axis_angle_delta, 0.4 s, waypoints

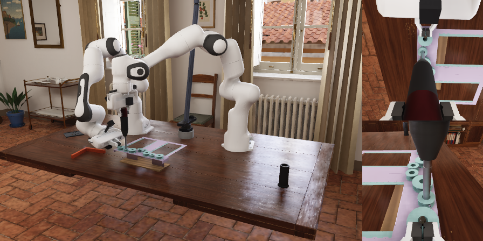R 513 -141 94, 6 96 -27, 100 -7 0, 2. L 523 -82 271, 0 1 -100, -100 4 0, 37. Camera 1797 917 669, -85 -45 -27, -46 89 -1

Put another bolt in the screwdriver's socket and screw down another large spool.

right position: 0.0 0.0 -0.3; rotation: -0.87 -0.48 0.12 1.0; gripper: 0.0
left position: 0.0 0.1 0.4; rotation: -0.47 -0.30 0.83 0.8; gripper: 2.7
